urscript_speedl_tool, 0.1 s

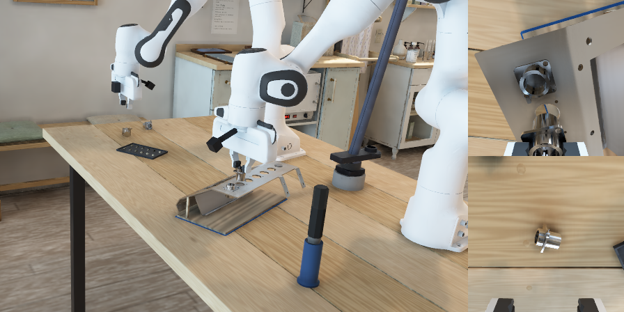R -358 470 1952, -1 100 0, 55 0 -84, 46. L 55 437 1265, 0 100 -1, -66 1 75, 24. Camera 595, 3 31 95, 100 -8 0

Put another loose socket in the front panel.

speedl(in_tool([-0.004, 0.005, 0.010, 0.00, 0.00, 0.31]), a=5) # right
rq_move(108) # right
speedl(in_tool([0.003, 0.001, 0.017, -0.01, -0.26, -0.04]), a=5) # left
rq_move(255) # left
